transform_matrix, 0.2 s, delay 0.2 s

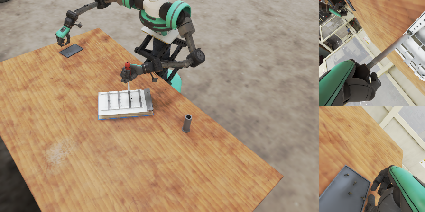R 603 -410 37, 8 -4 -100, 100 1 8, 2, tips 17 35 106, 18 59 108, 6 43 74, -10 40 66, -21 39 59. L 692 266 169, 99 0 -11, 2 99 16, 0, tips 35 -64 103, 20 -38 67, 6 -36 68, -9 -32 63, -22 -31 61. Base. Camera 1405 1048 1115, -55 -39 -74, -63 77 6
right matrix: -0.002 0.997 0.082 0.603 0.999 0.005 -0.036 -0.410 -0.036 0.082 -0.996 0.037; gripper: 0.002; thumb: 0.017 0.035 0.106; index: 0.018 0.059 0.108; middle: 0.006 0.043 0.074; ring: -0.010 0.040 0.066; little: -0.021 0.039 0.059
left matrix: -0.109 0.019 0.994 0.692 0.160 0.987 -0.002 0.266 -0.981 0.159 -0.111 0.169; gripper: 0.000; thumb: 0.035 -0.064 0.103; index: 0.020 -0.038 0.067; middle: 0.006 -0.036 0.068; ring: -0.009 -0.032 0.063; little: -0.022 -0.031 0.061
base: 0.000 0.000 0.000

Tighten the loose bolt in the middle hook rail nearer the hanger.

right matrix: -0.005 0.997 0.082 0.603 0.999 0.008 -0.038 -0.410 -0.038 0.082 -0.996 0.037; little: -0.022 0.039 0.059
left matrix: -0.114 0.020 0.993 0.694 0.159 0.987 -0.002 0.265 -0.981 0.158 -0.116 0.169; thumb: 0.035 -0.065 0.102; index: 0.021 -0.047 0.057; middle: 0.005 -0.047 0.059; ring: -0.011 -0.042 0.055; little: -0.022 -0.039 0.049
base: 0.000 0.000 -0.001
